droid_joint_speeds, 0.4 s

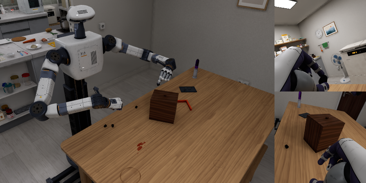R joints 42 41 -56 110 91 -54 -11, 422 -16 207, -30 37 -88, 42 88 23, 19, tips 15 23 125, 15 71 125, 6 44 74, -10 40 66, -22 39 60. L joints 42 57 -36 90 142 -50 -57, 580 213 367, 14 -76 -64, -46 52 -72, 4, tips 15 -33 125, 16 -61 125, 7 -44 70, -10 -41 62, -22 -40 56. Torso joints 758. Base. Camera 1317 -782 1065, -58 62 -53, 72 69 2

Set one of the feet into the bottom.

[-0.23, -0.06, -0.41, 0.38, -1.59, -0.08, 0.77, 0.80, 0.000, 0.000, 0.000, 0.000, 0.000, 0.000, 0.000, 0.000, 0.000, 0.000, 0.000, 0.000, 0.000, 0.000, 0.000, 0.25, 0.12, -0.36, -0.34, -0.30, 0.00, 0.90, 1.00, 0.000, 0.000, 0.000, 0.000, 0.000, 0.000, 0.000, 0.000, 0.000, 0.000, 0.000, 0.000, 0.000, 0.000, 0.000, 0.000, 0.000, 0.000, 0.000]
